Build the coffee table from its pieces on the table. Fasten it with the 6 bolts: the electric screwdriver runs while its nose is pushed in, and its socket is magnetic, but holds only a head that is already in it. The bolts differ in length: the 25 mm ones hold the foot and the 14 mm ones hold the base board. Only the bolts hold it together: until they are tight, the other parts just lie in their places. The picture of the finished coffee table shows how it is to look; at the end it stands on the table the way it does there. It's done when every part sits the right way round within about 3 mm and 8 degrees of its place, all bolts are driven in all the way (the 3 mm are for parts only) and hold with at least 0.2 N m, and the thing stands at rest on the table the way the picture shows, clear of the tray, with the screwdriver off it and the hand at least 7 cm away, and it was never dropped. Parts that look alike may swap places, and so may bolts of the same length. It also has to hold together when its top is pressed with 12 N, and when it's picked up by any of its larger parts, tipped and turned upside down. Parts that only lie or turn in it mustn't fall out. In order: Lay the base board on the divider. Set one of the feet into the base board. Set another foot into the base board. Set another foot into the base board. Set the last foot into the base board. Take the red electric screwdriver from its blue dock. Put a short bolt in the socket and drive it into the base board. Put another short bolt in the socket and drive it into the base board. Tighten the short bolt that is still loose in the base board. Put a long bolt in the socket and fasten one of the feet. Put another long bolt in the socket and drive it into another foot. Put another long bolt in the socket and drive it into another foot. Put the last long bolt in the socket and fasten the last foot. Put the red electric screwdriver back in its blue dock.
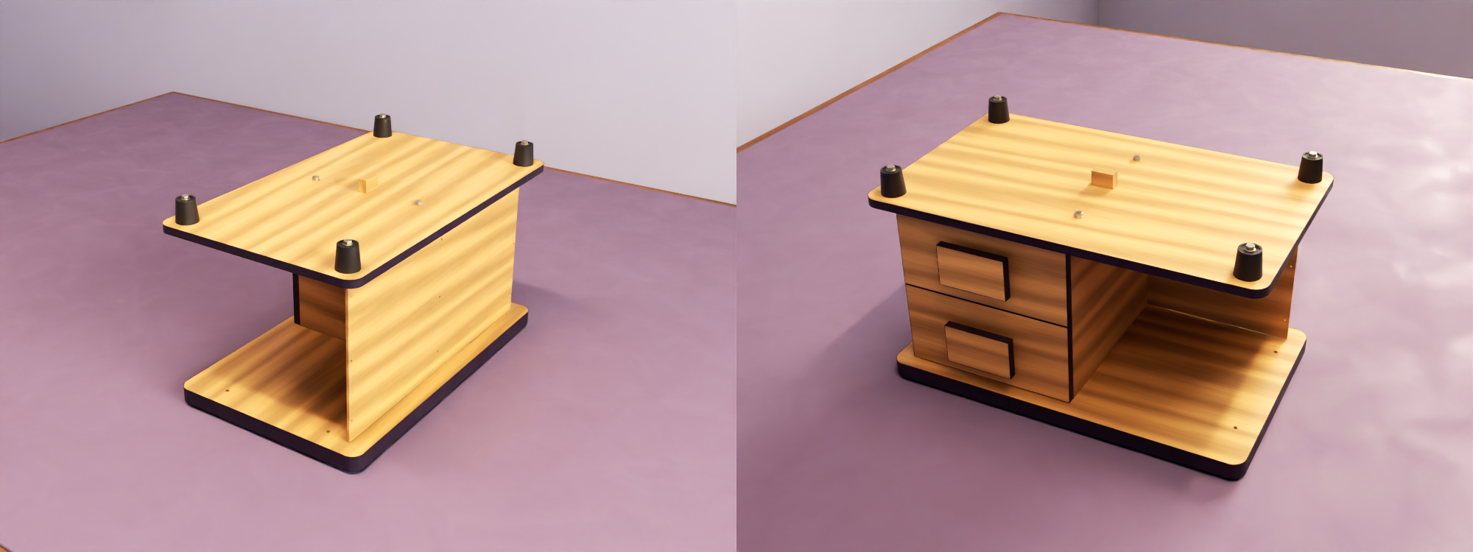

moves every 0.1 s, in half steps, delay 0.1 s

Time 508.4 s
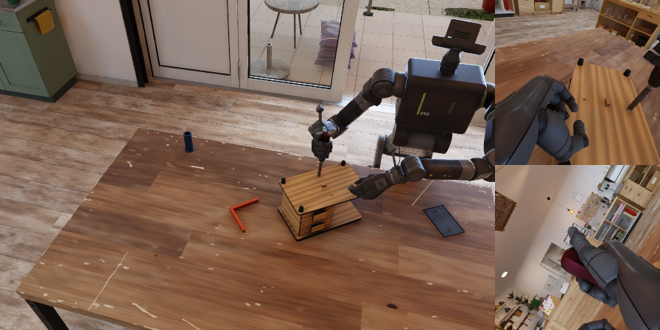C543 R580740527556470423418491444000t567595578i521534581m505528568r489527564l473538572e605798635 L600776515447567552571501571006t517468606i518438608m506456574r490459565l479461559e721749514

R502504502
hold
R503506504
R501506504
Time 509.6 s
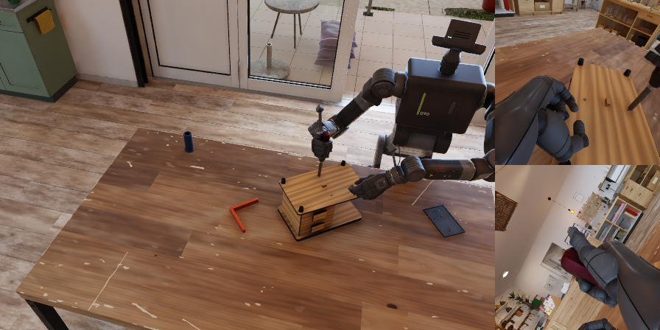C543 R580740527556470423418490444000t567595578i521534581m505528568r489527564l473538572e606799635 L600776515447567552571501571006t517468606i518438608m506456574r490459565l479461559e721749514

hold
hold
hold
hold
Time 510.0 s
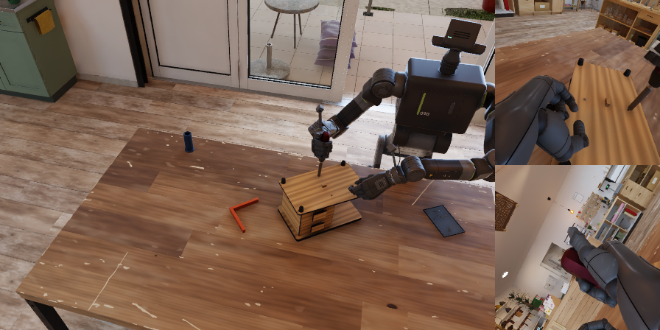C543 R580740527556470423418490444000t567595578i521534581m505528568r489527564l473538572e606799635 L600776515447567552571501571006t517468606i518438608m506456574r490459565l479461559e721749514

hold
hold
Re509506496
hold
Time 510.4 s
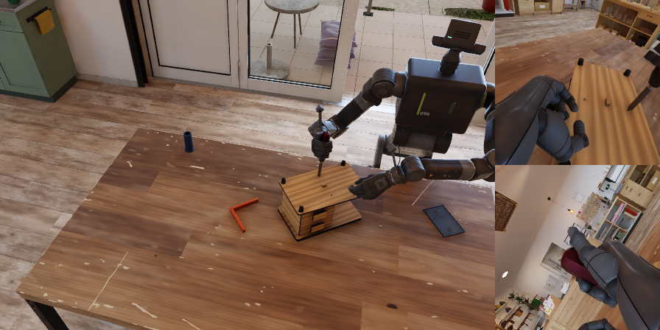C543 R580740527556470423418490444000t567595578i521534581m505528568r489527564l473538572e606799634 L600776515447567552571501571006t517468606i518438608m506456574r490459565l479461559e721749514

hold
hold
hold
hold
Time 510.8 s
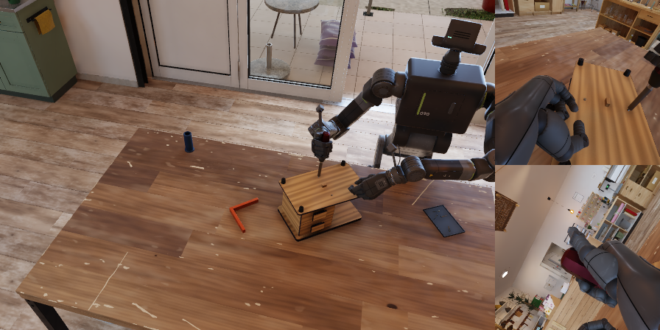C543 R580740527556470423418490444000t567595578i521534581m505528568r489527564l473538572e607799634 L600776515447567552571501571006t517468606i518438608m506456574r490459565l479461559e721749514

hold
hold
hold
hold
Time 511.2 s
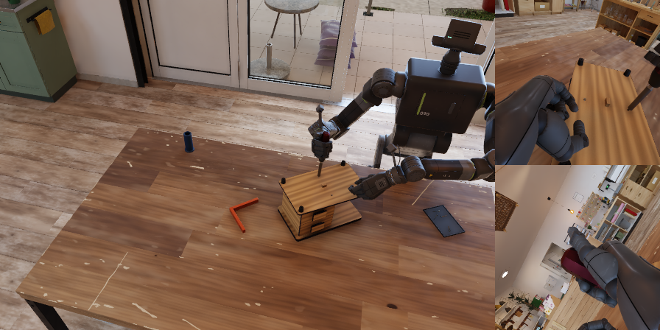C543 R580740527556470423418490444000t567595578i521534581m505528568r489527564l473538572e607799634 L600776515447567552571501571006t517468606i518438608m506456574r490459565l479461559e721749514

hold
hold
hold
hold
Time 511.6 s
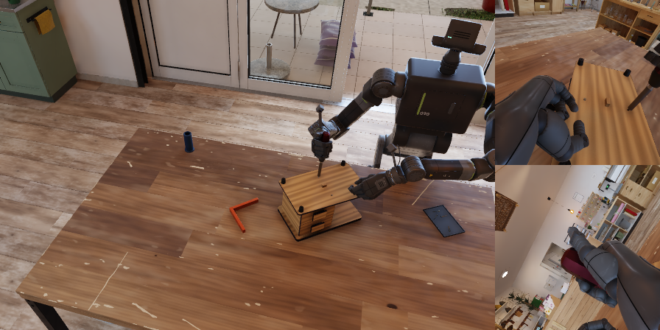C543 R580740527556470423418490444000t567595578i521534581m505528568r489527564l473538572e607799634 L600776515447567552571501571006t517468606i518438608m506456574r490459565l479461559e721749514

hold
hold
hold
hold
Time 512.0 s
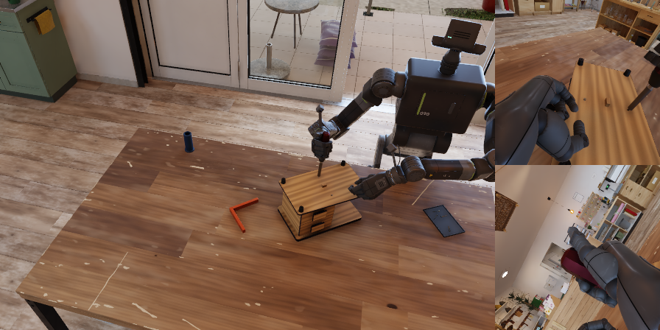C543 R580740527556470423418490444000t567595578i521534581m505528568r489527564l473538572e607799634 L600776515447567552571501571006t517468606i518438608m506456574r490459565l479461559e721749514

hold
hold
hold
hold
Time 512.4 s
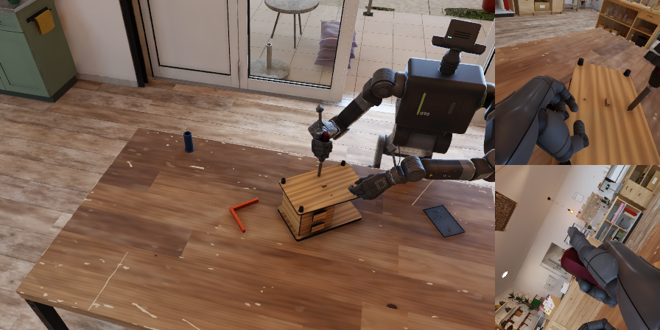C543 R580740527556470423418490444000t567595578i521534581m505528568r489527564l473538572e607799634 L600776515447567552571501571006t517468606i518438608m506456574r490459565l479461559e721749514

hold
hold
hold
hold
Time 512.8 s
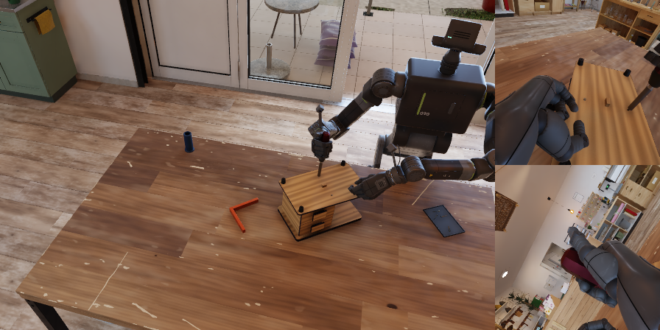C543 R580740527556470423418490444000t567595578i521534581m505528568r489527564l473538572e607799634 L600776515447567552571501571006t517468606i518438608m506456574r490459565l479461559e721749514

hold
R500506502
hold
hold
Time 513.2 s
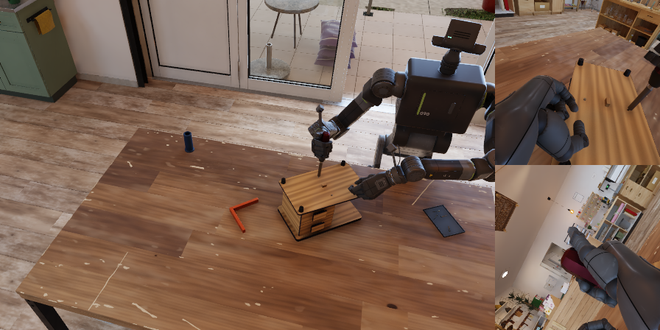C543 R580740527556470423418490444000t567595578i521534581m505528568r489527564l473538572e607799634 L600776515447567552571501571006t517468606i518438608m506456574r490459565l479461559e721749514

R501506504
hold
R499506504
hold
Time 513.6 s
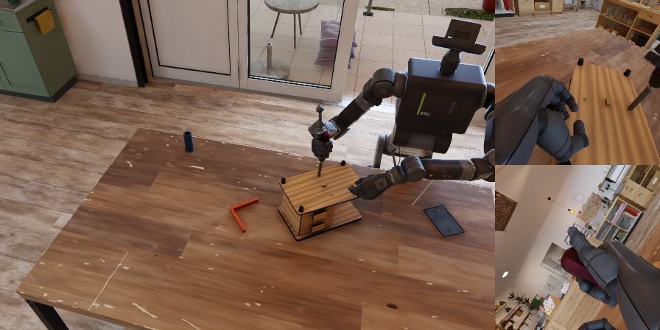C543 R580740527556470423418490444000t567595578i521534581m505528568r489527564l473538572e607800634 L600776515447567552571501571006t517468606i518438608m506456574r490459565l479461559e721749514

R496506503
hold
R496506501
hold
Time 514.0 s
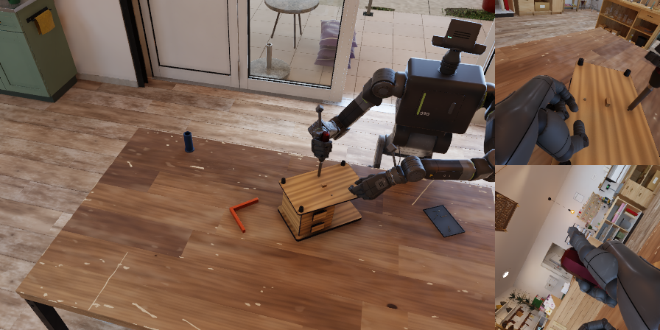C543 R579740527556469423418490444000t567595577i521534581m505528568r489527564l473538572e607800633 L600776515447567552571501571006t517468606i518438608m506456574r490459565l479461559e721749514

R498506500
R500506498
hold
hold
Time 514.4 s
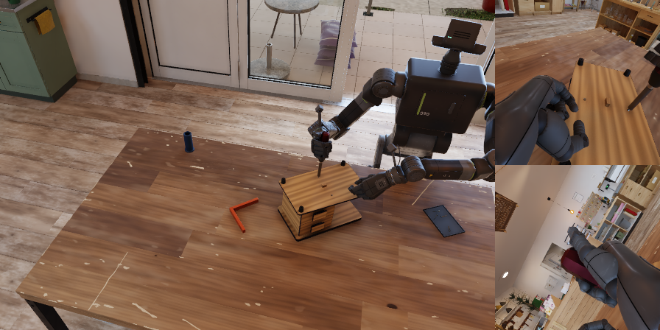C543 R579740527556470423418491444000t567595577i521534581m505528568r489527564l473538572e606799633 L600776515447567552571501571006t517468606i518438608m506456574r490459565l479461559e721749514

R502506500
hold
R502504500
R502504502
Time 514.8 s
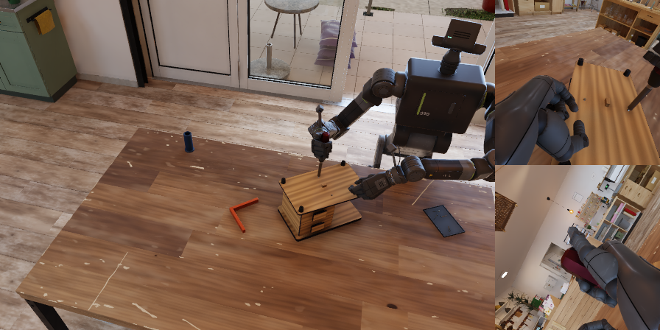C543 R579740527556470423418491444000t567595577i521534581m505528568r489527564l473538572e606799633 L600776515447567552571501571006t517468606i518438608m506456574r490459565l479461559e721749514

R504506501502500500500
hold
R503504504
hold
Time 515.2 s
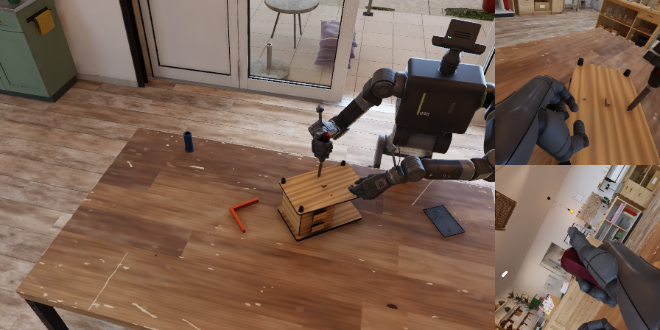C543 R580740527556470423418490444000t567595577i521534581m505528568r489527564l473538572e606799634 L600776515447567552571501571006t517468606i518438608m506456574r490459565l479461559e721749514

R501506504
hold
R499506504
hold
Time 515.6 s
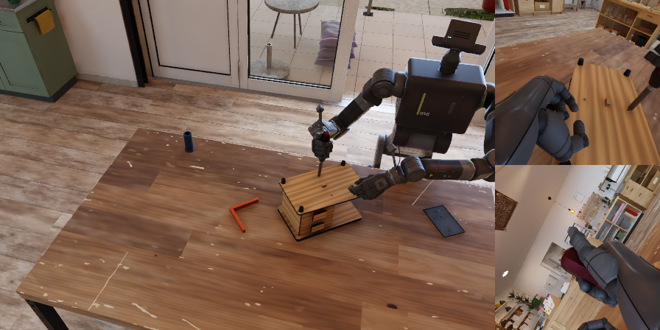C543 R580740527557470423418490444000t567595577i521534581m505528568r489527564l473538572e607800634 L600776515447567552571501571006t517468606i518438608m506456574r490459565l479461559e721749514

R496506503
hold
hold
R498506500
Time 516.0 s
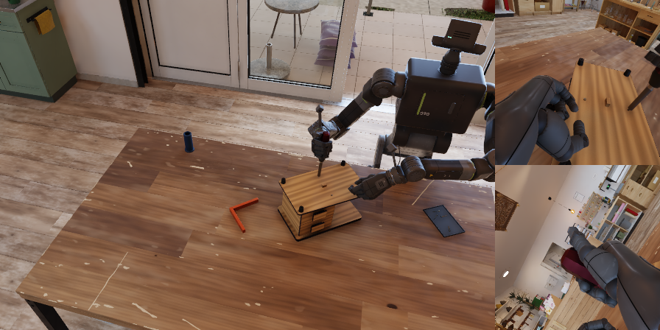C543 R580740527556470423418490444000t567595577i521534581m505528568r489527564l473538572e607800634 L600776515447567552571501571006t517468606i518438608m506456574r490459565l479461559e721749514

R500506500
hold
hold
hold
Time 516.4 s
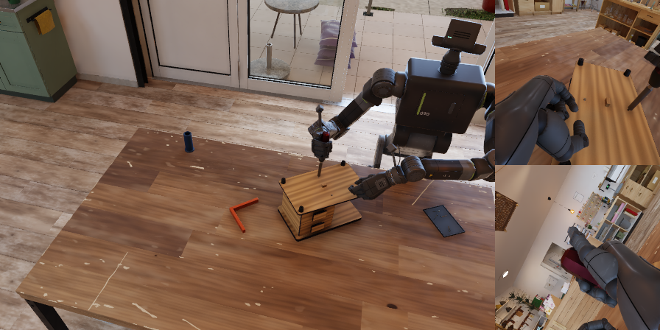C543 R580740527556470423418490444000t567595577i521534581m505528568r489527564l473538572e607799634 L600776515447567552571501571006t517468606i518438608m506456574r490459565l479461559e721749514

hold
hold
hold
hold
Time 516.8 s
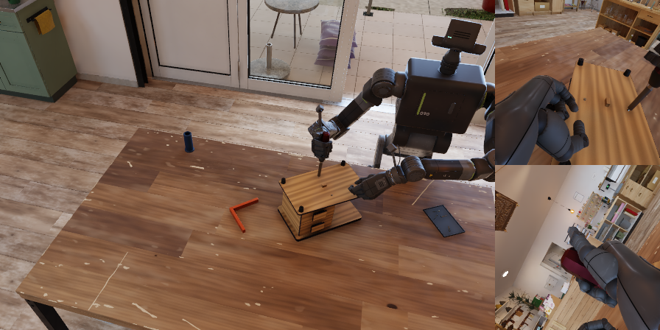C543 R580740527556470423418490444000t567595577i521534581m505528568r489527564l473538572e607799634 L600776515447567552571501571006t517468606i518438608m506456574r490459565l479461559e721749514

hold
hold
R500502502
R500496502
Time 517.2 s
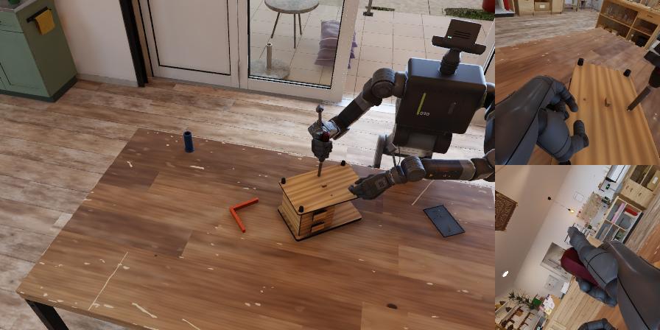C543 R580740527556470423418490444000t567595577i521534581m505528568r489527564l473538572e607799634 L600776515447567552571501571006t517468606i518438608m506456574r490459565l479461559e721749514

R498494502
R499492504
R499492504
hold
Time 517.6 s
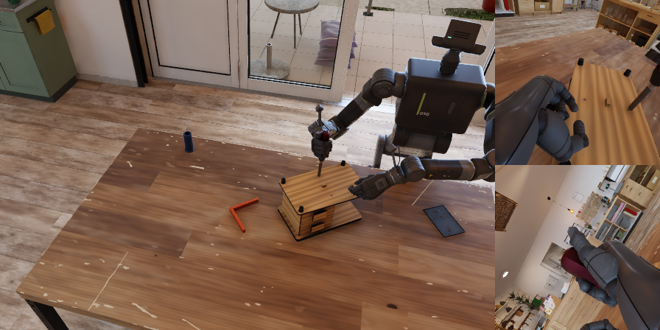C543 R579739527556469423418491444000t567595577i521534581m505528568r489527564l473538572e606799634 L599776515447567552571501571006t517468606i518438608m506456574r490459565l479461559e721749514

R503494504
hold
hold
hold
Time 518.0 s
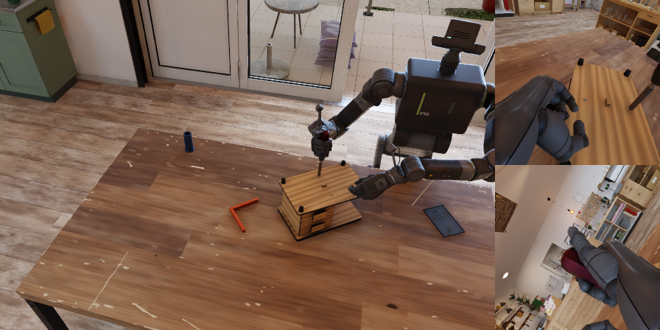C543 R579738527556469423418491444000t567595577i521534581m505528568r489527564l473538572e606799634 L600776515447567552571501571006t517468606i518438608m506456574r490459565l479461559e721749513

hold
hold
hold
hold
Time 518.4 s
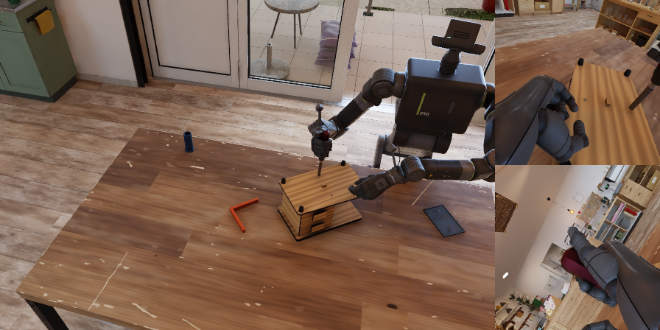C543 R579738527556469423418491444000t567595577i521534581m505528568r489527564l473538572e606799634 L600776515447567552571501571006t517468606i518438608m506456574r490459565l479461559e721749514

hold
hold
hold
hold
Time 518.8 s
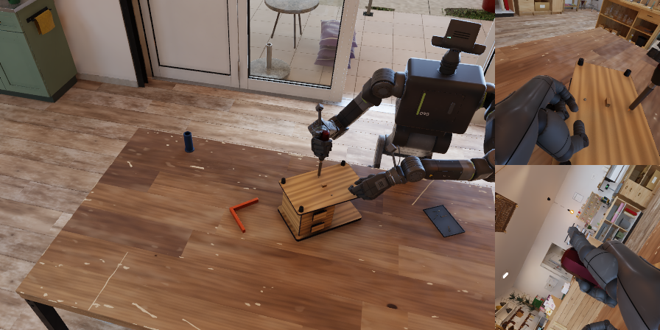C543 R579738527556469423418491444000t567595577i521534581m505528568r489527564l473538572e606799634 L600776515447567552571501571006t517468606i518438608m506456574r490459565l479461559e721749514

hold
hold
hold
hold
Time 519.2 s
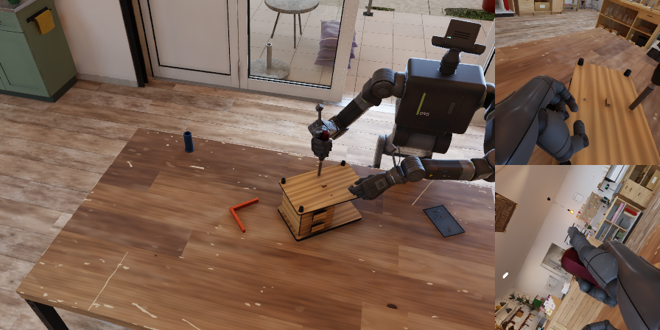C543 R579738527556469423418491444000t567595577i521534581m505528568r489527564l473538572e606799634 L600776515447567552571501571006t517468606i518438608m506456574r490459565l479461559e721749514

hold
hold
hold
hold
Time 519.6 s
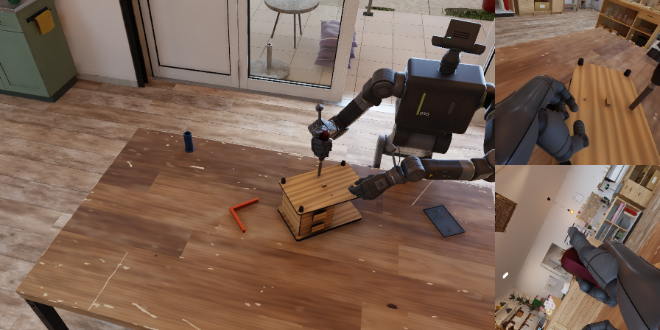C543 R579738527556469423418491444000t567595577i521534581m505528568r489527564l473538572e606799634 L600776515447567552571501571006t517468606i518438608m506456574r490459565l479461559e721749514

hold
hold
hold
hold
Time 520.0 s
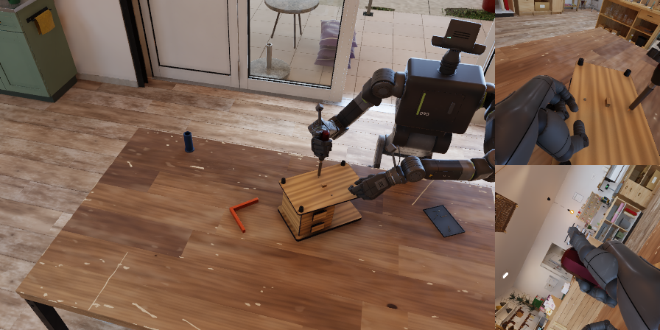C543 R579738527556469423418491444000t567595577i521534581m505528568r489527564l473538572e606799634 L600776515447567552571501571006t517468606i518438608m506456574r490459565l479461559e721749514

hold
hold
hold
hold
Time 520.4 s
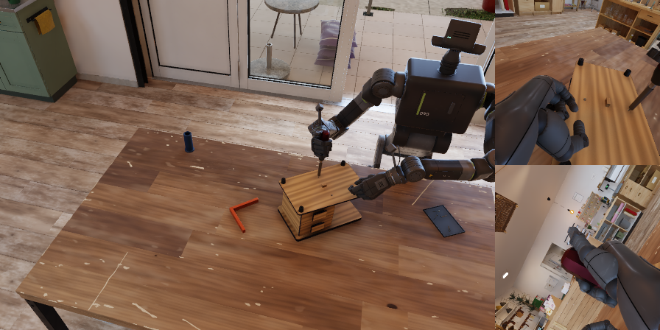C543 R579739527556469423418491444000t567595577i521534581m505528568r489527564l473538572e606799634 L600776515447567552571501571006t517468606i518438608m506456574r490459565l479461559e721749514

hold
hold
hold
hold
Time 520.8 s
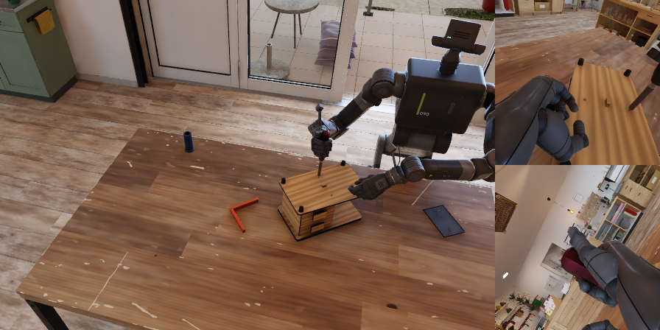C543 R579739527556469423418491444000t567595577i521534581m505528568r489527564l473538572e606799634 L600776515447567552571501571006t517468606i518438608m506456574r490459565l479461559e721749514

hold
hold
hold
hold
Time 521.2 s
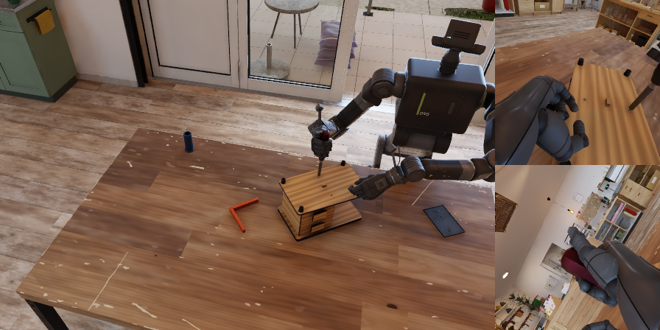C543 R579739527556469423418491444000t567595577i521534581m505528568r489527564l473538572e606799634 L600776515447567552571501571006t517468606i518438608m506456574r490459565l479461559e721749514

hold
R500498502
R500500502
R500502502
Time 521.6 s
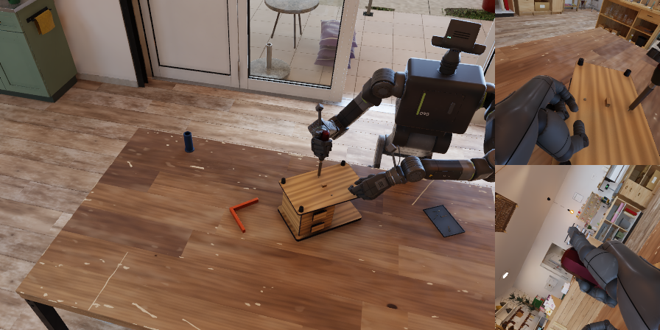C543 R579739527556469423418491444000t567596577i521534581m505528568r489527564l473538572e606799633 L600776515447567552571501571006t517468606i518438608m506456574r490459565l479461559e721749514

R503502504
R503504504
R502496502502500502500
hold
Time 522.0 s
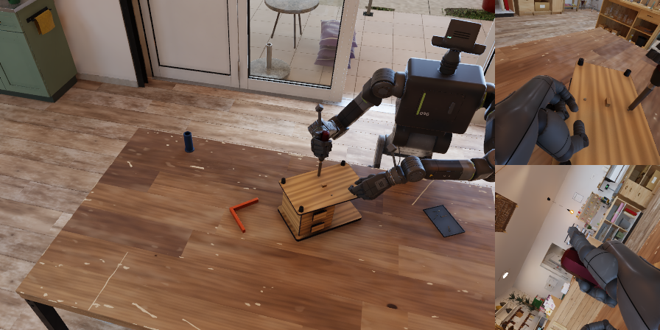C543 R579739527556469423418491444000t567596577i521534581m505528568r489527564l473538572e606799633 L600776515447567552571501571006t517468606i518438608m506456574r490459565l479461559e721749514

hold
hold
hold
hold
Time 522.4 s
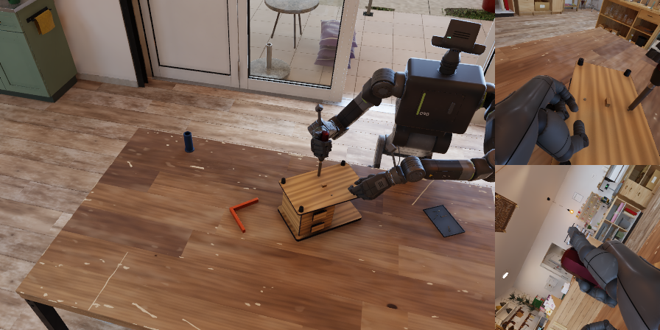C543 R579739527556469423418491444000t567596577i521534581m505528568r489527564l473538572e606799633 L600776515447567552571501571006t517468606i518438608m506456574r490459565l479461559e721749514

hold
hold
hold
hold
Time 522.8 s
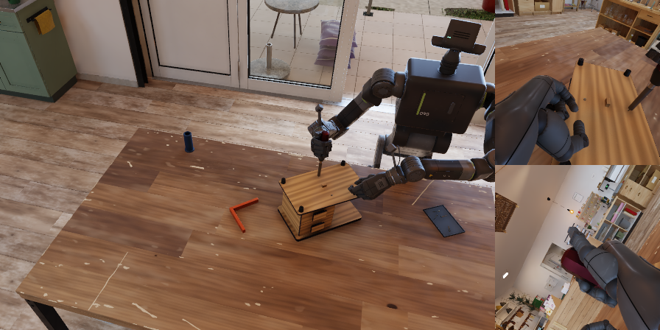C543 R579739527556469423418491444000t567596577i521534581m505528568r489527564l473538572e606799633 L600776515447567552571501571006t517468606i518438608m506456574r490459565l479461559e721749514

hold
hold
hold
hold
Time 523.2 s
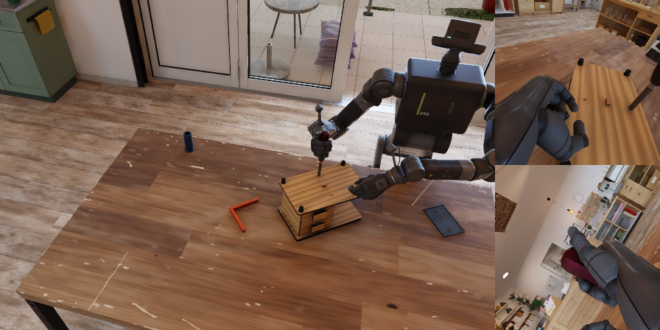C543 R579739527556469423418491444000t567596577i521534581m505528568r489527564l473538572e606799633 L600776515447567552571501571006t517468606i518438608m506456574r490459565l479461559e721749514

hold
hold
hold
hold
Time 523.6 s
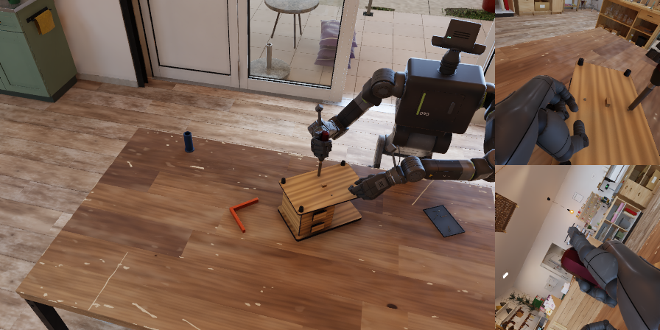C543 R579739527556469423418491444000t567596577i521534581m505528568r489527564l473538572e606799633 L600776515447567552571501571006t517468606i518438608m506456574r490459565l479461559e721749514

hold
hold
hold
hold
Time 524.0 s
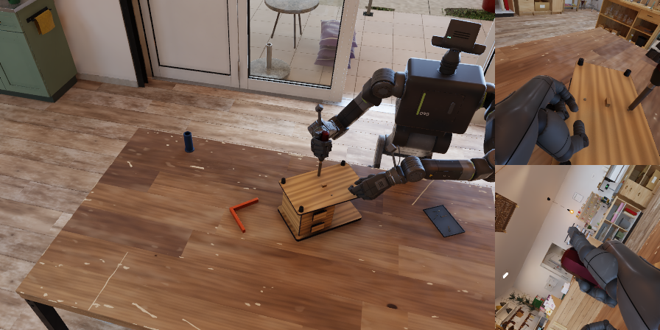C543 R579739527556469423418491444000t567596577i521534581m505528568r489527564l473538572e606799633 L600776515447567552571501571006t517468606i518438608m506456574r490459565l479461559e721749514

hold
hold
hold
hold
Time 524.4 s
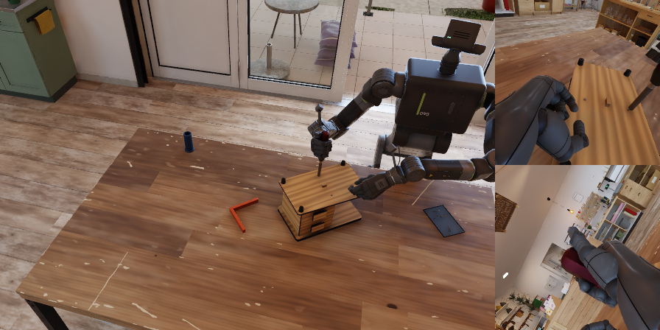C543 R579739527556469423418491444000t567596577i521534581m505528568r489527564l473538572e606799633 L600776515447567552571501571006t517468606i518438608m506456574r490459565l479461559e721749514

hold
hold
hold
hold
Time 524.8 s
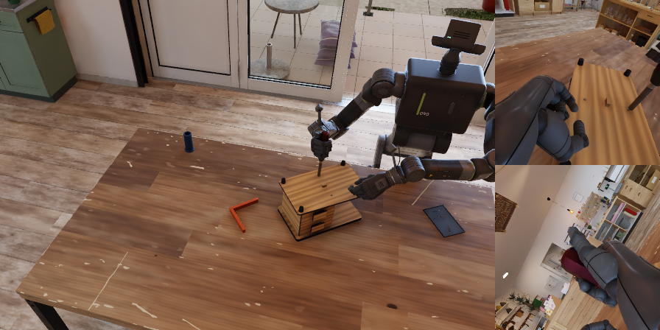C543 R579739527556469423418491444000t567596577i521534581m505528568r489527564l473538572e606799633 L600776515447567552571501571006t517468606i518438608m506456574r490459565l479461559e721749514

hold
hold
hold
hold
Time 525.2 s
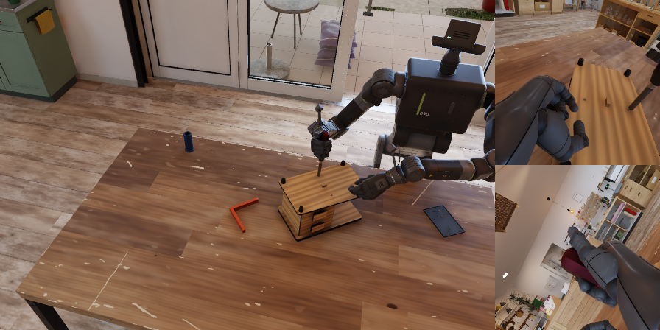C543 R579739527556469423418491444000t567596577i521534581m505528568r489527564l473538572e606799633 L600776515447567552571501571006t517468606i518438608m506456574r490459565l479461559e721749514

R503502504
R503506504
R502512502
hold
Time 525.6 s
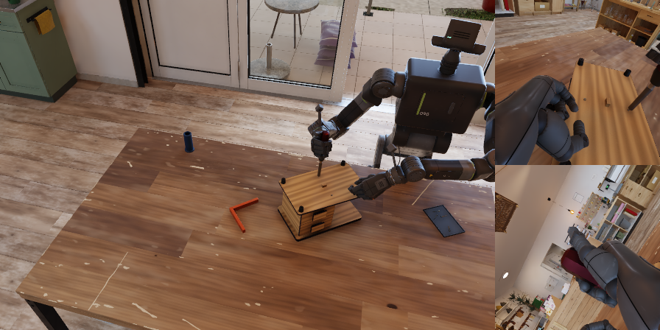C543 R579739527556469423418490444000t567596577i521534581m505528568r489527564l473538572e607799633 L600776515447567552571501571006t517468606i518438608m506456574r490459565l479461559e721749514

hold
hold
hold
hold
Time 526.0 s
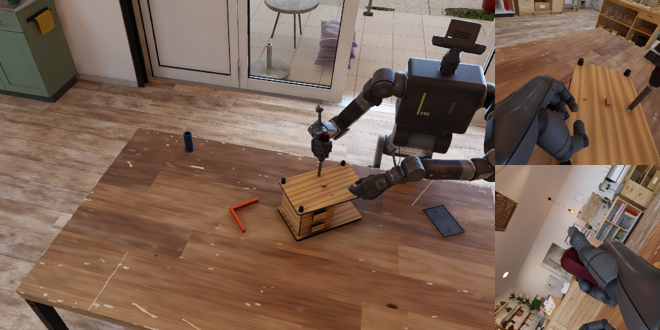C543 R579740527556469423418490444000t567596577i521534581m505528568r489527564l473538572e607799633 L600776515447567552571501571006t517468606i518438608m506456574r490459565l479461559e721749514

hold
hold
hold
hold
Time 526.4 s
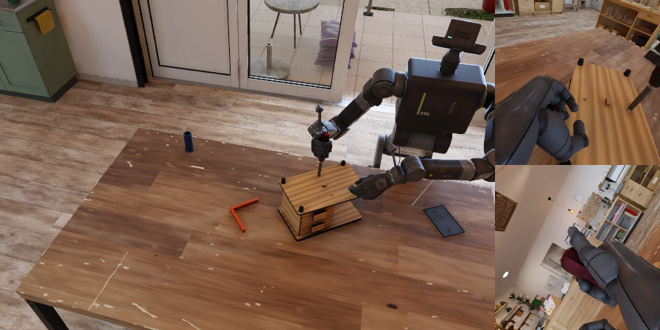C543 R579740527556469423418490444000t567596577i521534581m505528568r489527564l473538572e607799633 L600776515447567552571501571006t517468606i518438608m506456574r490459565l479461559e721749514

hold
hold
hold
hold
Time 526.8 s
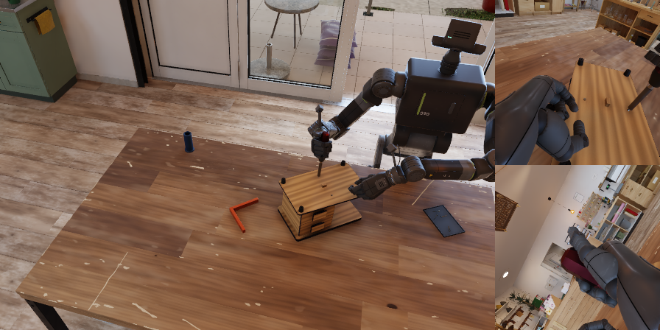C543 R579740527556469423418490444000t567596577i521534581m505528568r489527564l473538572e607800633 L600776515447567552571501571006t517468606i518438608m506456574r490459565l479461559e721749514

hold
hold
hold
hold
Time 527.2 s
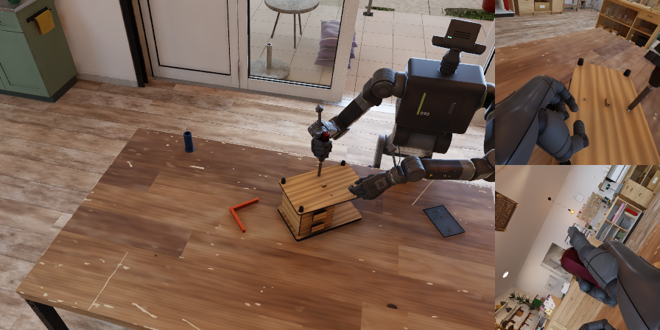C543 R579740527556469423418490444000t567596577i521534581m505528568r489527564l473538572e607800633 L600776515447567552571501571006t517468606i518438608m506456574r490459565l479461559e721749514

hold
hold
hold
R500508500
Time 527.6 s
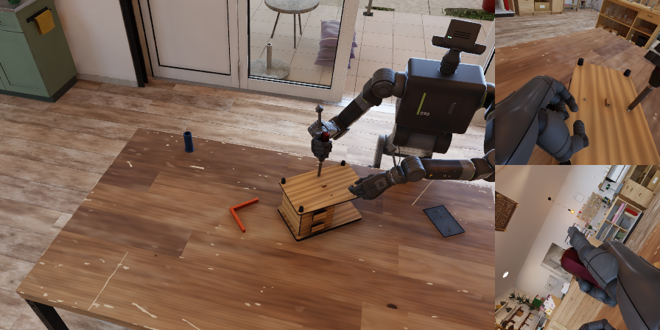C543 R579740527556469423418490444000t567596577i521534581m505528568r489527564l473538572e607800633 L600776515447567552571501571006t517468606i518438608m506456574r490459565l479461559e721749514

hold
R500506502
hold
hold
